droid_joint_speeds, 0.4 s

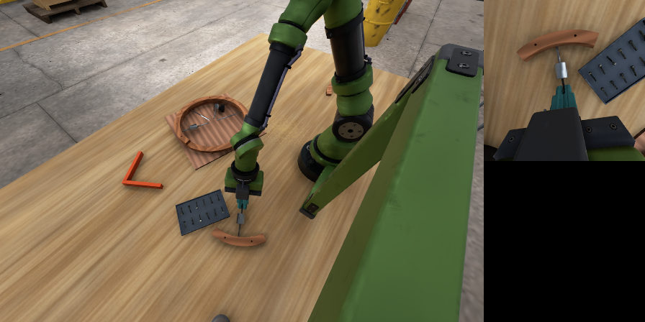R joints -11 27 52 133 -28 26 -49, 131 300 33, -13 23 -97, 86 50 0, 4. Camera 23 444 534, 34 -44 -83, -79 -61 0

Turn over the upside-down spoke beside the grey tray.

[0.00, 0.00, 0.00, 0.00, 0.00, 0.00, 0.00, 0.78]
